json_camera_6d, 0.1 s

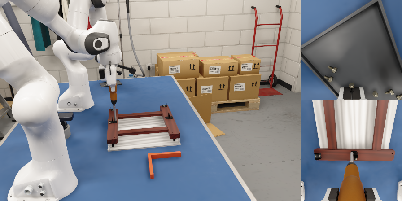R -169 -63 1186, 5 92 38, 12 37 -92, 35. L -311 -140 1953, 3 92 38, -17 38 -91, 2. Camera 618, -3 -92 -38
{"right": {"position": [-0.169, -0.063, 1.186], "rotation": [0.992, -0.087, 0.094, 0.120, 0.373, -0.920], "gripper": 0.035}, "left": {"position": [-0.311, -0.140, 1.953], "rotation": [0.985, 0.035, -0.168, -0.169, 0.380, -0.909], "gripper": 0.002}}

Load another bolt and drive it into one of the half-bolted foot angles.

{"right": {"position": [-0.169, -0.060, 1.187], "rotation": [0.992, -0.088, 0.094, 0.120, 0.378, -0.918], "gripper": 0.000}, "left": {"position": [-0.311, -0.140, 1.953], "rotation": [0.985, 0.035, -0.168, -0.169, 0.380, -0.909], "gripper": 0.000}}
